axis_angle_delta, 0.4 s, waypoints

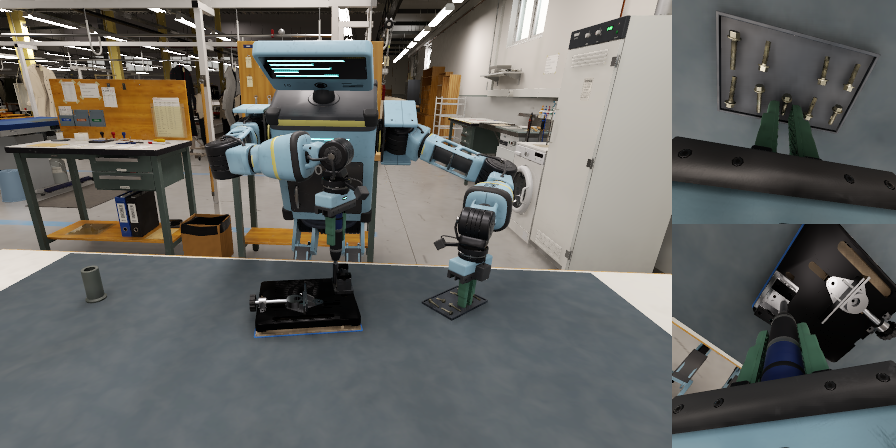R 485 67 932, 0 0 -100, 86 -51 0, 31. L 504 398 780, 1 -1 -100, -63 77 -1, 13. Base. Camera 1337 122 1271, -94 -6 -33, -7 100 1

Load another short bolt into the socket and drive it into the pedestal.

right position: 0.0 0.0 -0.5; rotation: 0.64 0.77 0.07 0.1; gripper: 0.0
left position: 0.1 0.0 -0.6; gripper: 0.0
base: 0.0 0.0 0.0
